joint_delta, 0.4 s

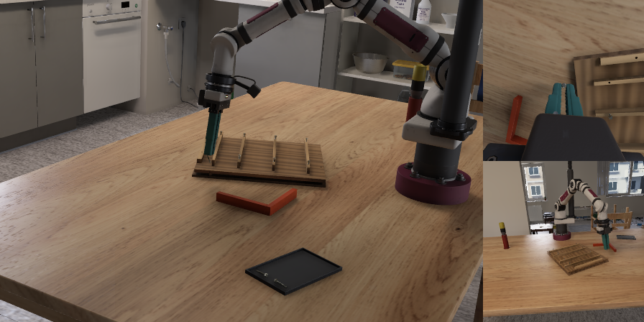R joints -27 53 72 -6 59 -7, 457 269 76, 2 16 -99, 21 -97 -15, 6. Camera -309 1556 567, 44 -84 -32, -87 -49 6

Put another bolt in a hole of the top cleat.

R600450619590278356497
